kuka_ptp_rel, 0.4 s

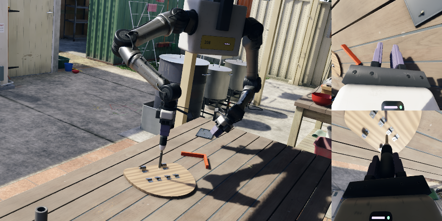R joints 55 63 -85 94 72 -64 -27, 458 -418 234, 0 0 -100, 87 -49 0, 31. L joints -16 25 -45 105 40 -67 40, 122 61 72, -28 -49 -83, -12 87 -47, 22. Torso joints 569. Base. Camera 1803 -1072 801, -86 41 -30, 39 91 13

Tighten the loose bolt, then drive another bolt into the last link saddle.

R: PTP_REL {A1 -0.12, A2 0.15, A3 0.15, A4 -1.18, A5 0.54, A6 0.37, A7 -1.40}
R: GRIP(0.0)
L: PTP_REL {A1 -14.83, A2 -3.95, A3 7.75, A4 3.63, A5 -11.24, A6 3.61, A7 23.52}
